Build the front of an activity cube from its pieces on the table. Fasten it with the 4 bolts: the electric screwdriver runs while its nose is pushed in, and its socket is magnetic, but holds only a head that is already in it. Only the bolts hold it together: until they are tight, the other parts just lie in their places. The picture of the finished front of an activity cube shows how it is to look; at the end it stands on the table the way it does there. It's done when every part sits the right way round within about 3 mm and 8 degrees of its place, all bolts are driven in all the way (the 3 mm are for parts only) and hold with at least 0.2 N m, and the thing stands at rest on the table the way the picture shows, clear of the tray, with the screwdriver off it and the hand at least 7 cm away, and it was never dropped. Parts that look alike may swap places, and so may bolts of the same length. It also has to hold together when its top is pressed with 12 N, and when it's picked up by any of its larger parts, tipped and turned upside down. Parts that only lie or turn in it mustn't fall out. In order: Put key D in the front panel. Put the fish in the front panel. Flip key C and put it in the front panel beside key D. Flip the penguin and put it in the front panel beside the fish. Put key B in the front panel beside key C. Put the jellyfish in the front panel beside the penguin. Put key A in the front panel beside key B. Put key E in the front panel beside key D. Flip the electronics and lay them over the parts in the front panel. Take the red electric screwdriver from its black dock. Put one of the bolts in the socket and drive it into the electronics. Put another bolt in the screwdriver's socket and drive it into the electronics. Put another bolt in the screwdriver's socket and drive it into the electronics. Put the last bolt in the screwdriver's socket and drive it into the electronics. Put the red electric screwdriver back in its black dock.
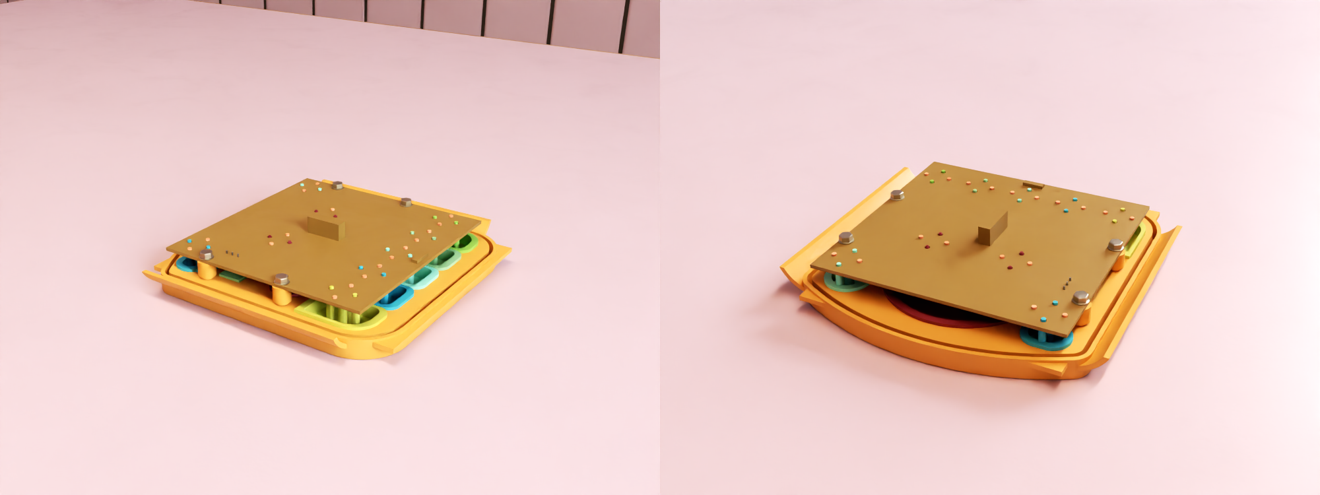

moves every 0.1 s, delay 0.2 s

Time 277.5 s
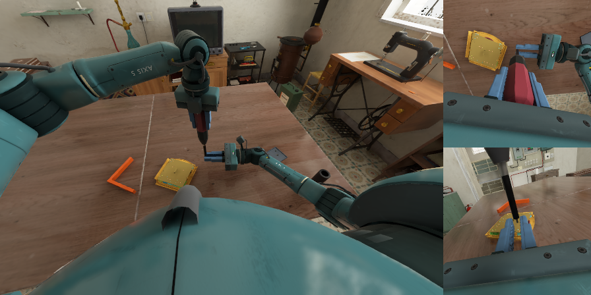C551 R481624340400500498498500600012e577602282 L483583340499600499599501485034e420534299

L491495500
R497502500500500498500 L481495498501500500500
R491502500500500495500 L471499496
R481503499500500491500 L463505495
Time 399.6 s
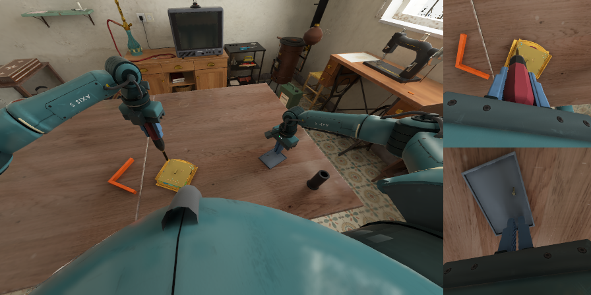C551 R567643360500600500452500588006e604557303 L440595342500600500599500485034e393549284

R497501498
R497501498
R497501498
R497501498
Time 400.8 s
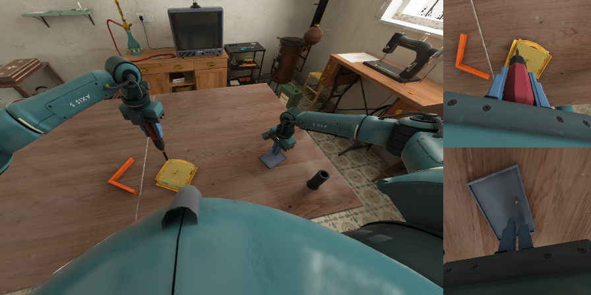C551 R564643359500600500452500588006e604558303 L440595342500600500599500485034e393549284

R500498500
R501493501
R505490505
R509490509501499501500
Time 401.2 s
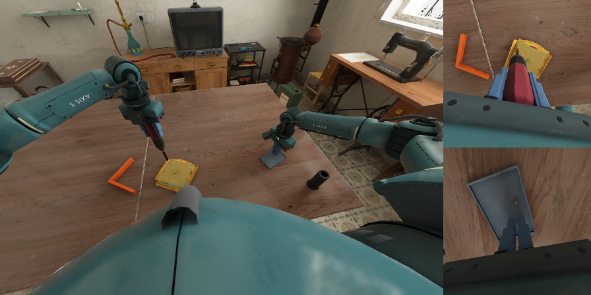C551 R564643358500600499452501588006e604559302 L440595342500600500599500485034e393549284

R509492509
R507494508
R504496505
hold
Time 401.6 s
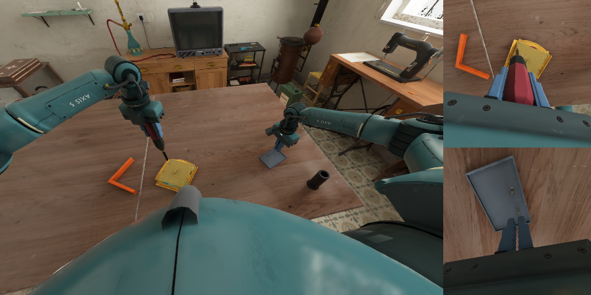C551 R567639361499600500451499587006e605558302 L440595342500600500599500485034e393549284

hold
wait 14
R500501500
R499503499
R498504499
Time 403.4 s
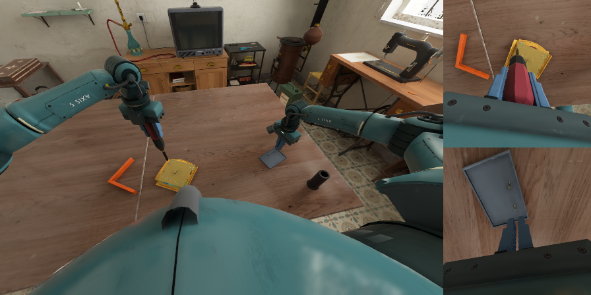C551 R568638363500600500451499587006e605557303 L440595342500600500599500485034e393549284

R498504499
R498504499
R498505499
R498505499500501500500
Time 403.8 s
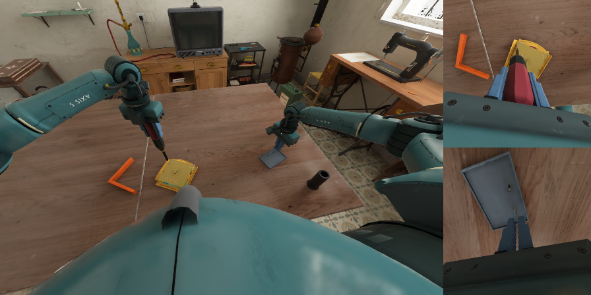C551 R567640362500600500451499587006e605558303 L440595342500600500599500485034e393549284

R498504499
R499504499
R500505499
R500506500
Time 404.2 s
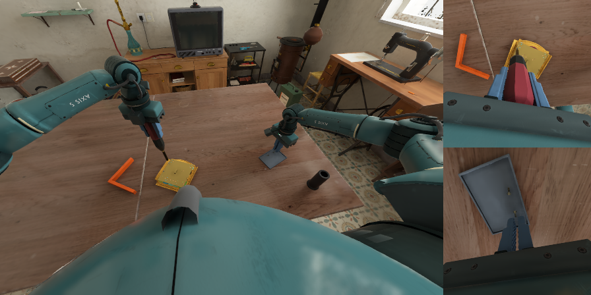C551 R566642362500600500452500588006e604559303 L440595342500600500599500485034e393549284

R500506500
R500505499
R500504499
R500503500
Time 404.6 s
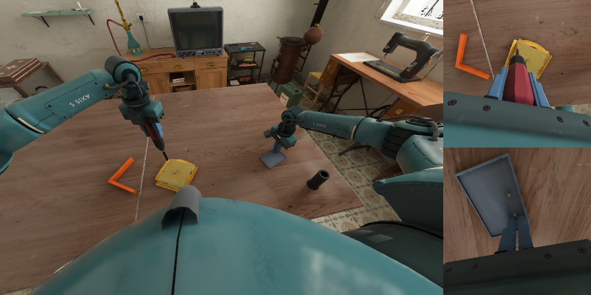C551 R566644362500600500452500588006e603560303 L440595342500600500599500485034e393549284

R500500500
hold
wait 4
R500500500500500500494
hold
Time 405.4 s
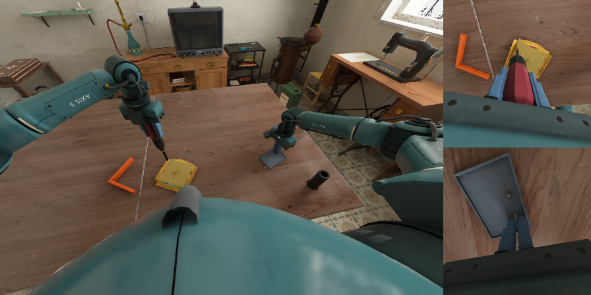C551 R566645362500600500452500588006e603560303 L440595342500600500599500485034e393549284

hold
hold
hold
hold
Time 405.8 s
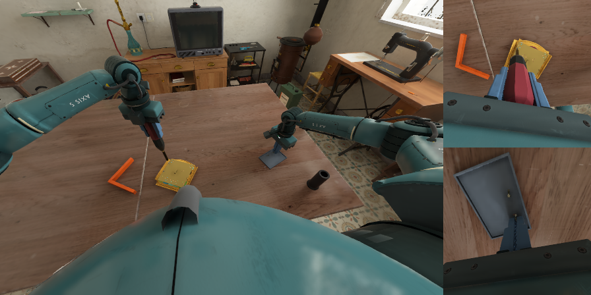C551 R566645362500600500452500588002e603560303 L440595342500600500599500485034e393549284

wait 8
R500499500 L501498500
R500493500 L506496499
R498486499500500501500 L514494498
R487480495499502506500 L525490497
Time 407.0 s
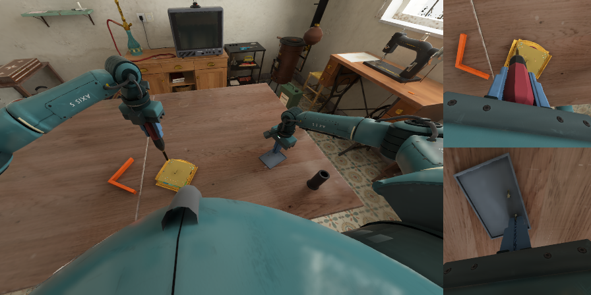C551 R566644362500600500452500588002e603560303 L440595342500600500599500486034e393549284

R474478491498505513500 L535486496
R461482487497507519500 L542483495
R451488484496508524500 L546482494
R446491483496509527500 L548481495e529486518
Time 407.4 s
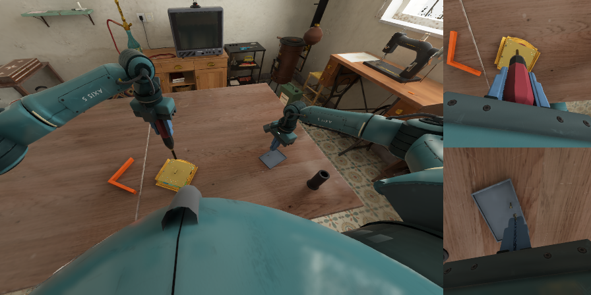C551 R558636359486599499457495590002e606558302 L453590341499600500599501486034e398547288

R445491482495510528500 L548481495e531480518
R446491482495509527500e502513492 L543482495
R446491482494508527500 L537485495
R446491482493507527500 L527489497
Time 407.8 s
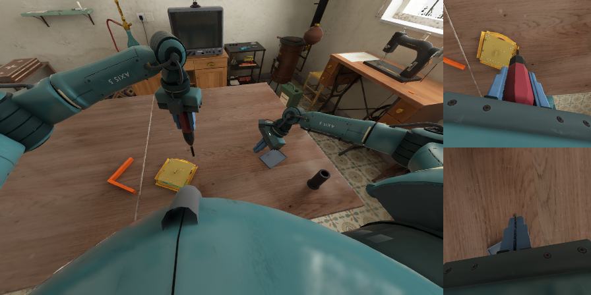C551 R534630352449586497473487596002e608560298 L473581339499600500599501486034e411540296

R447493481492507527500 L517494498
R447492482492506527500 L509495499
R451492483492505525500
R457493486493505521500
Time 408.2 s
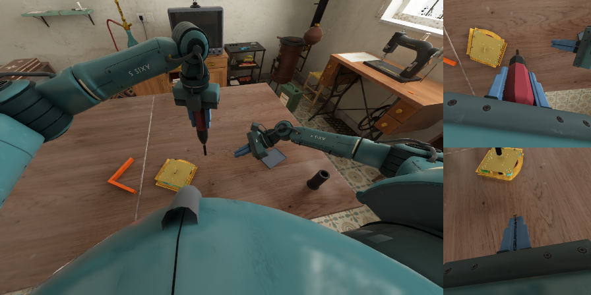C551 R511628344419558496489491599002e606570295 L484579337499600500599501485034e420538299

R465494490494504517500
R470495493496503512500
R473496495498502507500 L500499500
R478497497
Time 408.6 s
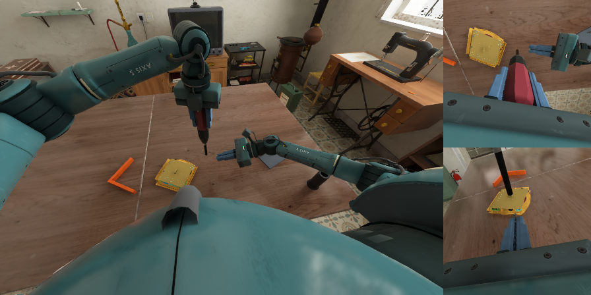C551 R493625338405532497497499600002e598583291 L484578337500600500599500486034e421537300

R484498499500500501500
R492499500
R497499499
hold
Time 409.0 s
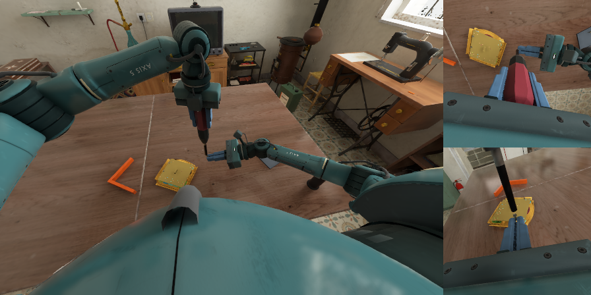C551 R484624337404527498498500600002e593587292 L484578337500600500599501486034e421538300

hold
R501500500
hold
hold
hold
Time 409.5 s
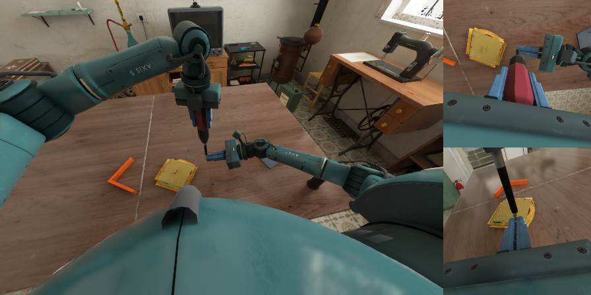C551 R484623337404527498498500600002e593588292 L484578337500600500599500486034e421538300

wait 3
L500500500
L500501499
L500501499
L500501499
L500502499
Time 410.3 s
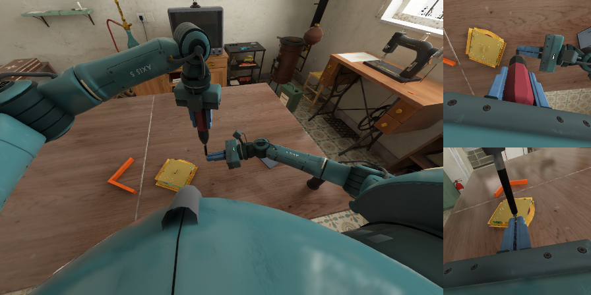C551 R484623337404527498498500600002e593587292 L484579337500600500599500485034e421538300

L500502499
L500501499
L500501499
hold
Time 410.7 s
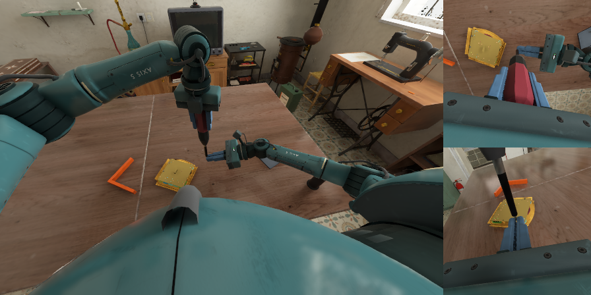C551 R484624337404527498498500600002e593587292 L484580337500600500599500486034e420538299

L500501500
hold
hold
hold
hold
